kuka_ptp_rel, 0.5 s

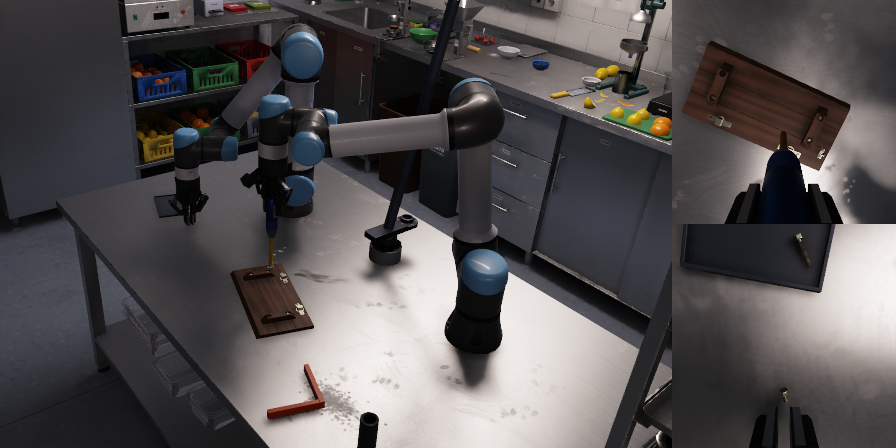R joints -32 -1 143 142 90 -114, 417 -484 800, 1 0 -100, -99 13 -1, 8. L joints 42 9 91 102 90 48, 389 -50 1033, 1 0 -100, 11 -99 1, 32. Camera 1267 1269 1892, -56 -67 -50, -79 62 5

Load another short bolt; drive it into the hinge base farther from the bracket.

R: PTP_REL {A1 -0.28, A2 0.28, A3 0.59, A4 0.85, A5 -0.07, A6 -9.13}
R: GRIP(9.0)
L: GRIP(22.6)
